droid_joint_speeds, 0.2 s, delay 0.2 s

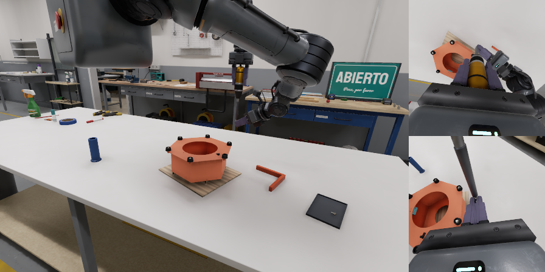R joints 63 33 -86 71 -44 35 -148, 533 -44 962, -10 85 -52, 99 12 0, 3. L joints 114 -3 -117 72 -70 31 15, 534 -30 1142, 0 0 -100, 50 -87 0, 35. Torso joints 518. Base. Camera -178 -644 1221, 61 72 -33, 77 -64 2

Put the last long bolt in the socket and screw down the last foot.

[-0.01, -0.02, -0.01, -0.04, 0.01, 0.01, -0.02, 1.00, 0.01, -0.01, -0.06, 0.04, 0.08, 0.01, 1.01, 1.00, 0.012, 0.000, 0.000, 0.00]
